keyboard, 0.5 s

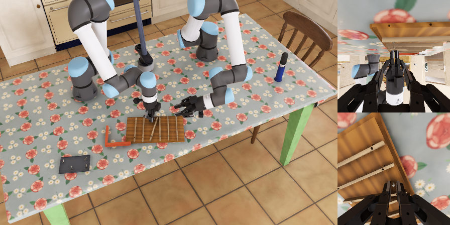R -113 1352 1217, 0 100 0, 40 0 92, 12. L 34 1298 1221, -93 37 0, 0 -1 -100, 48. Camera 2151, -1 73 68, 100 1 0

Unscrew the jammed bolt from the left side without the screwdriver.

R> a1 e59 l1
